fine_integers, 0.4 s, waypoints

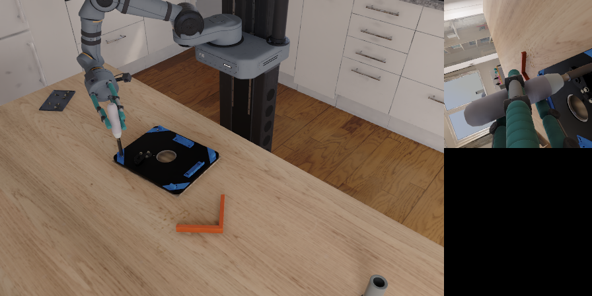R 610 43 924, 33 90 -28, 39 -40 -83, 45. Base. Camera 1132 962 1651, -57 -52 -64, -67 74 0
60954,4270,92405,-18950,-1736,-6100,4456,0,0,0

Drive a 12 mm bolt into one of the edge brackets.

59292,-1213,99775,-20964,-3591,-6292,3028,-1,1,-1
